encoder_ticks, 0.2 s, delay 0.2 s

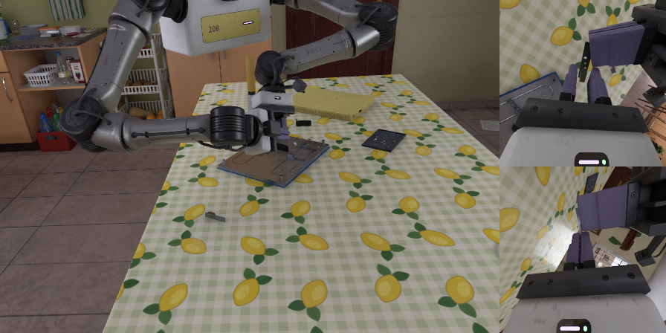R joints 31 45 -46 106 109 -60 -5, 442 -127 184, -9 90 -43, -50 33 80, 1. L joints 76 8 -107 115 32 -74 112, 400 -107 169, 50 -33 -80, -21 -94 26, 21. Torso joints 380. Base. Camera 1109 -697 571, -72 51 -47, 60 80 -6
2397,2565,1529,3254,3288,1369,1996,1,2910,2141,833,3360,2407,1205,3320,21,380,0,0,2048

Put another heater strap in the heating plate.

2397,2565,1529,3254,3288,1369,1996,0,2911,2141,833,3360,2406,1205,3321,0,380,0,0,2048
